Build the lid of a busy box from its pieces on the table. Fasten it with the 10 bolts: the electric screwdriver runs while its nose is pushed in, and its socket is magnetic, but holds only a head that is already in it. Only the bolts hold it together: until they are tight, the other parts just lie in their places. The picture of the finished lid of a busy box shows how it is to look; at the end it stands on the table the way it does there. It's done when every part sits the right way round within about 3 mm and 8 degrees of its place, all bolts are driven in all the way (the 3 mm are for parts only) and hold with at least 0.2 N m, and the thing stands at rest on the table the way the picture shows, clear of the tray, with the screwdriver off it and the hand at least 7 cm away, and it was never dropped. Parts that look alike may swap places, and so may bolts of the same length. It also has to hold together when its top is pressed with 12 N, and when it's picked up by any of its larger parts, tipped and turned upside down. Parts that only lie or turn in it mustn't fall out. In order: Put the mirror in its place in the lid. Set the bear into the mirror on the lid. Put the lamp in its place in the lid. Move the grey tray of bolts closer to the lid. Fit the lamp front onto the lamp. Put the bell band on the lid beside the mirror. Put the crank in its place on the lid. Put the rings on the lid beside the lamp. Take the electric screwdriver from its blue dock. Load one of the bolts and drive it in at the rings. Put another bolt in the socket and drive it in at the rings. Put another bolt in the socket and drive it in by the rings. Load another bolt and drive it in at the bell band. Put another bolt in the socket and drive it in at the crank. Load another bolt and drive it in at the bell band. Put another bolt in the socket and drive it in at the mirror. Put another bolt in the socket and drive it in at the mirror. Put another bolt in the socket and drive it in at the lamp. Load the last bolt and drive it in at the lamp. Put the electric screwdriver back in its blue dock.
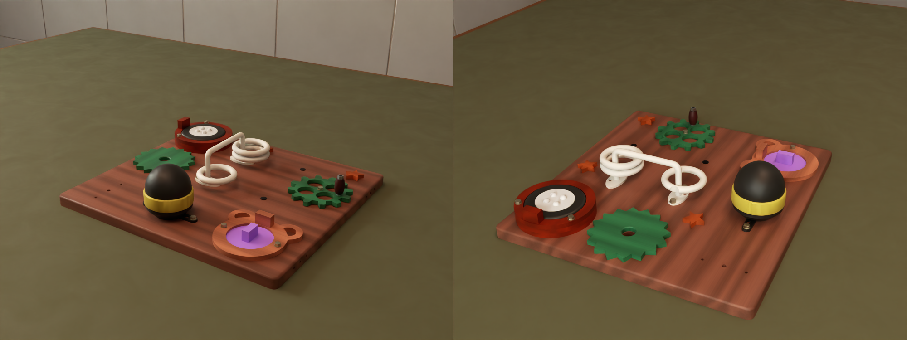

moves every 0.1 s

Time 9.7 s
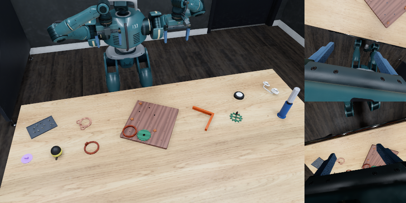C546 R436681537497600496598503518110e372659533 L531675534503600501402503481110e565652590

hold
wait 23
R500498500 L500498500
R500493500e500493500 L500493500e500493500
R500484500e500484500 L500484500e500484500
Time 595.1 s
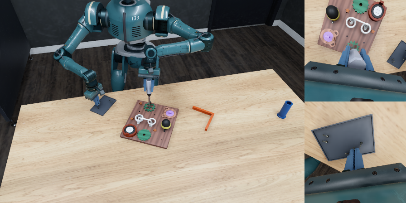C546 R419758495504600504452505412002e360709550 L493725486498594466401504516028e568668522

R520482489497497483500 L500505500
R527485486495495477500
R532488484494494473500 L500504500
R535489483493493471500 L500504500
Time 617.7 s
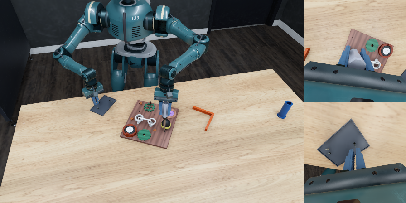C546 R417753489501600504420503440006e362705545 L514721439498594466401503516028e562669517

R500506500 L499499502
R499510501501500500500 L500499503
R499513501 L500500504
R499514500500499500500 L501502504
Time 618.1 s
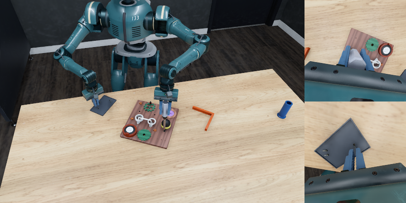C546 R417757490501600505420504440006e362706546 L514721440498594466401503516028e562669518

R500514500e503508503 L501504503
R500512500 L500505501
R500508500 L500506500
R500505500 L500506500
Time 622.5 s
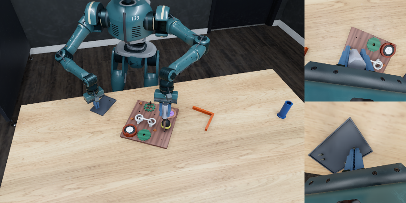C546 R417763490501600505421503439002e363709547 L514725441498594466401504516028e563670518

hold
hold
L500499500
L501498500
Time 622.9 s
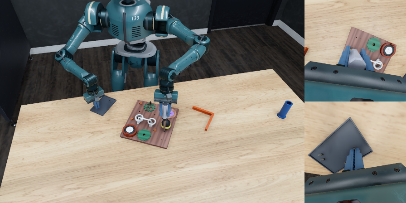C546 R417763490501600505421503439002e363709547 L514725441498594466401504516028e563670518

hold
L500499498
L501501499
hold
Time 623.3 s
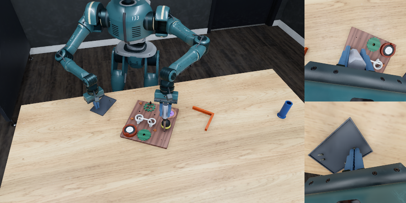C546 R417763490501600505421503439002e363709547 L514725441498594467401503517028e563670518

L502502501
L501502502
L500502502
L499502502
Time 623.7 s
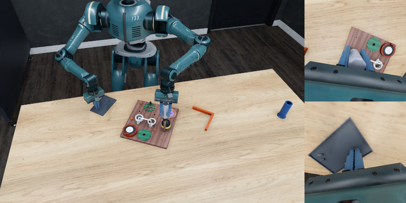C546 R417763490501600505421503439002e363709547 L514725441497594465401503516028e564671519

L498502501
L498502500
L498502499
L499501498
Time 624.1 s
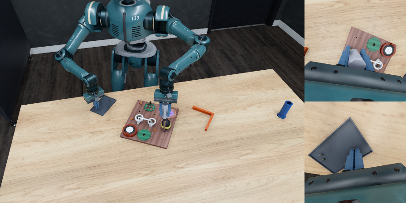C546 R417763490501600505421503439002e363709547 L514725441498594466401504516028e563670518

L500501498
L501501498
L501501500
L500501501
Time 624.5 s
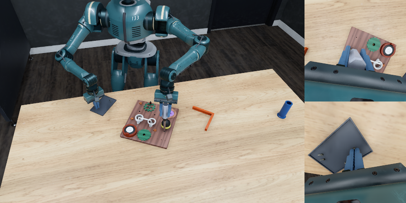C546 R417763490501600505421503439002e363709547 L514725441497594467401503516028e563670518

hold
hold
hold
hold
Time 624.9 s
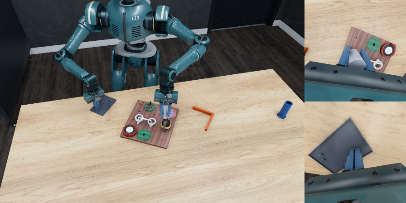C546 R417763490501600505421503439002e363709547 L514725441498594466401503516028e563670518

hold
hold
Le500514500
Re501500499
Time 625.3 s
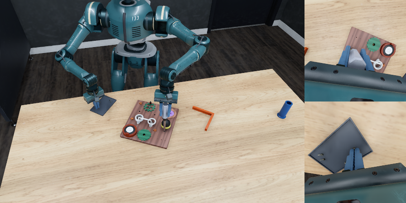C546 R417763490501600505421503439002e363710547 L514725441498594466401503516028e563672518

Le500506500
R500502499500500500500e502497501
Le500503500
hold
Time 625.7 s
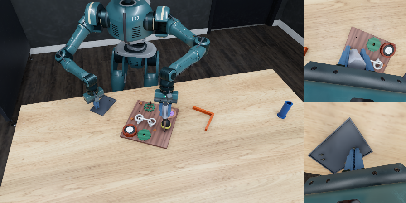C546 R417763490501600505421503439002e363710547 L514725441498594466401503516028e563673518

hold
R500498500
R501494500 L500502500
R505487497499498497500 L500503500
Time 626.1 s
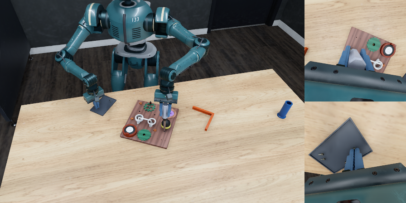C546 R417762490501600505421504439002e363710547 L514725441498594466401503516028e563674518

R510482495498496492500 L500504500
R516482493497493486500 L500505500
R522485492496490481500
R526488490494489477500 L500504500
